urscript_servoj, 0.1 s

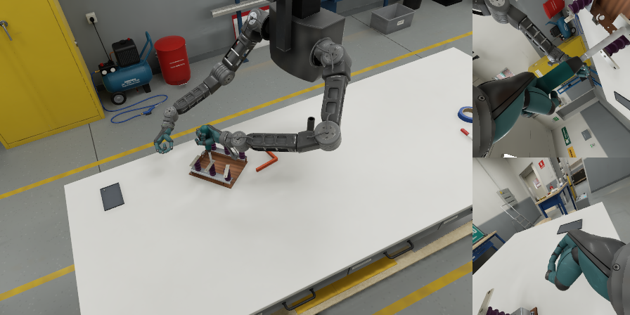R joints 33 16 -15 47 89 -41 -8, 700 -182 107, 11 87 -48, 99 -15 -4, 0, tips 18 39 106, 19 51 108, 7 43 70, -10 41 62. L joints 52 40 -74 93 -4 10 -26, 631 9 294, 92 -40 -5, 40 92 3, 0, tips 36 -63 103, 20 -36 69, 6 -35 69, -9 -33 62. Torso joints 429. Base. Camera 1077 1098 1340, -36 -60 -71, -81 58 -8
servoj([0.5761, 0.2766, -0.2600, 0.8175, 1.5616, -0.7214, -0.1331]) # right
rq_move(255) # right
set_thumb([0.018, 0.039, 0.106]) # right
set_index([0.019, 0.051, 0.108]) # right
set_middle([0.007, 0.043, 0.070]) # right
set_ring([-0.010, 0.041, 0.062]) # right
servoj([0.9081, 0.6981, -1.2903, 1.6260, -0.0646, 0.1812, -0.4523]) # left
rq_move(255) # left
set_thumb([0.036, -0.063, 0.103]) # left
set_index([0.020, -0.036, 0.069]) # left
set_middle([0.006, -0.035, 0.069]) # left
set_ring([-0.009, -0.033, 0.062]) # left
set_torso([0.429])
set_base([0.000, 0.000, 0.0000])

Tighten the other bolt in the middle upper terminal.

servoj([0.5743, 0.2779, -0.2602, 0.8208, 1.5612, -0.7212, -0.1313]) # right
set_thumb([0.018, 0.040, 0.106]) # right
set_index([0.020, 0.049, 0.107]) # right
set_middle([0.007, 0.043, 0.069]) # right
servoj([0.8905, 0.6877, -1.2790, 1.6153, -0.0698, 0.1862, -0.4664]) # left
set_thumb([0.035, -0.065, 0.102]) # left
set_index([0.022, -0.044, 0.057]) # left
set_middle([0.006, -0.047, 0.060]) # left
set_ring([-0.009, -0.041, 0.053]) # left
